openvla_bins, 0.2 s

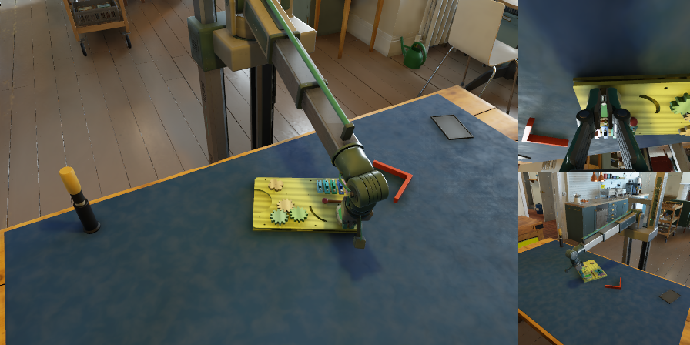R 249 140 1071, 2 45 89, -100 -1 3, 6. Base. Camera 872, 0 -74 -67

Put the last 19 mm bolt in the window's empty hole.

128 128 128 128 128 128 23 128 128 128
